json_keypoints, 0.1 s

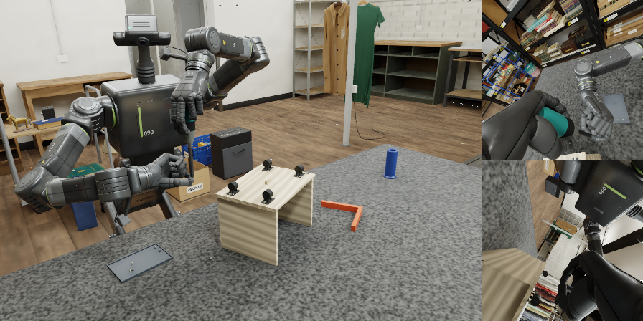R 523 -88 215, 40 89 -21, -91 41 2, 0, tips 18 40 107, 19 52 108, 7 45 63, -10 43 56, -22 42 51. L 525 -98 356, -1 1 -100, -60 80 1, 29, tips 15 -20 124, 24 -64 126, 6 -64 125, -10 -43 56, -22 -42 51. Base. Camera 1336 -492 600, -77 53 -35, 57 82 -4
{"right": {"points": [475.1, -195.4, 240.1, 531.7, -92.3, 214.5, 513.5, -84.1, 215.0], "thumb": [18.1, 40.2, 106.6], "index": [19.3, 52.2, 108.1], "middle": [6.8, 44.6, 62.8], "ring": [-9.8, 43.2, 56.0], "little": [-22.0, 41.6, 51.1]}, "left": {"points": [526.0, -99.7, 475.9, 510.3, -78.7, 356.2, 539.6, -118.0, 355.5], "thumb": [15.4, -20.1, 124.0], "index": [24.2, -63.7, 125.6], "middle": [6.5, -64.3, 125.1], "ring": [-10.3, -43.2, 56.3], "little": [-22.0, -41.9, 50.8]}, "base": [0.0, 0.0, 0.000]}

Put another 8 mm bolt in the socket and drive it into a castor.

{"right": {"points": [474.9, -195.4, 239.3, 531.5, -92.3, 213.4, 513.2, -84.1, 213.8], "thumb": [18.1, 52.2, 100.6], "index": [22.2, 37.1, 95.9], "ring": [-9.8, 43.4, 55.8], "little": [-21.5, 41.7, 51.7]}, "left": {"points": [525.7, -99.6, 477.9, 514.6, -84.6, 358.1, 535.1, -112.1, 357.7], "thumb": [16.5, -46.9, 116.9], "index": [21.7, -49.7, 120.6], "middle": [6.0, -55.1, 122.0], "ring": [-10.2, -42.8, 56.0], "little": [-21.4, -41.4, 50.7]}}
